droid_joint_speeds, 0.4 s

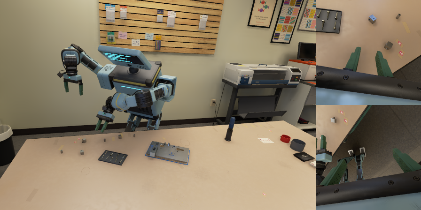R joints 10 128 36 116 126 -83 43, 415 -311 291, 0 0 -100, 0 -100 0, 110. L joints 125 -2 -110 110 46 -89 118, 469 -74 83, 71 -2 -70, -4 -100 -1, 36. Torso joints 353. Base. Camera 1358 619 731, -88 -29 -38, -34 94 7

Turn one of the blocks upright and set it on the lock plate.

[-0.02, 0.00, -0.01, 0.01, -0.01, 0.02, 0.00, 0.00, 0.07, 0.30, -0.12, 0.15, -0.34, 0.75, -0.58, 0.67, 0.008, 0.000, 0.000, 0.000]
